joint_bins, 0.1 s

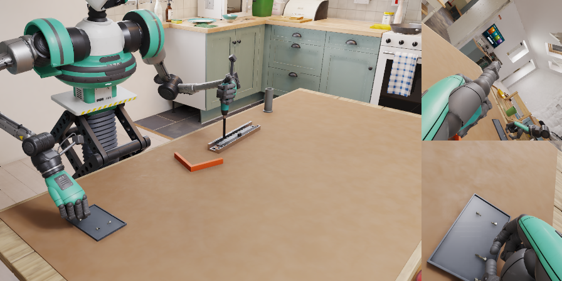R joints 38 84 -55 103 72 -38 26, 462 -396 23, -13 11 -99, 99 2 -13, 1, tips 17 35 106, 18 59 108, 6 43 74, -10 40 66, -21 39 60. L joints -3 27 21 110 117 -72 18, 413 218 237, -18 -98 4, -98 17 -1, 0, tips 65 -96 79, 21 -46 81, 5 -44 81, -11 -37 78, -29 -51 77. Torso joints 238. Base. Camera 1334 -843 658, -60 69 -41, 75 66 1

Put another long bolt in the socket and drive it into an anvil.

128 128 128 128 128 128 128 2 128 128 128 128 128 128 128 128 128 128 128 128 128 128 128 128 128 128 127 128 128 127 0 128 128 128 128 128 128 128 128 128 128 128 128 128 128 128 128 128 128 128
